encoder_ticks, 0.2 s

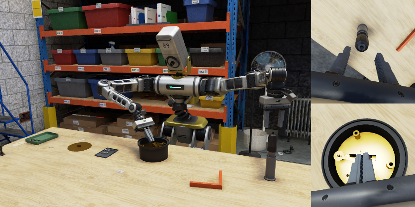R joints 92 42 -110 118 -118 31 28, 435 -13 90, 32 63 -71, 89 -46 0, 2. L joints 118 60 -110 45 -84 103 13, 460 573 250, 0 0 -100, 50 -86 0, 50. Torso joints 328. Base. Camera 1634 596 602, -88 -42 -23, -43 90 -3
3099,2520,797,3388,709,2396,2364,2,3387,2735,801,2559,1093,3219,2199,50,328,0,0,2048

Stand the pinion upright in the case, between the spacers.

3097,2518,798,3386,705,2396,2366,0,3387,2734,801,2559,1093,3219,2199,50,328,0,0,2048
